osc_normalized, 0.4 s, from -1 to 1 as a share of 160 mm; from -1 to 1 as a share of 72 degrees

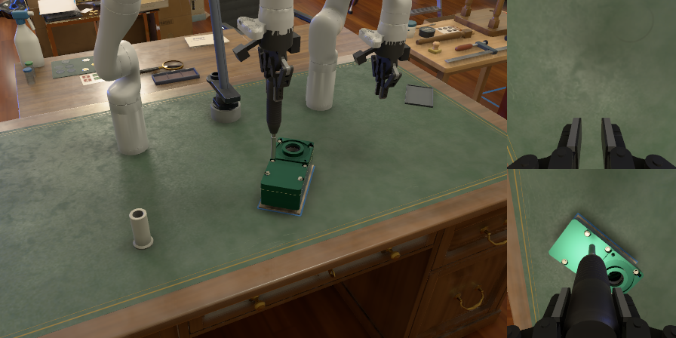R 437 -39 321, 1 0 -100, -100 0 -1, 36. L 385 318 221, 0 0 -100, -99 16 0, 17. Camera 1319 -482 829, -73 32 -60, 40 91 0

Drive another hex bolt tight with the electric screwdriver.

[0.053, -0.144, -0.035, 0.000, 0.000, 0.000, 0.40, 0.000, -0.001, 0.000, 0.000, 0.000, 0.000, 0.59]
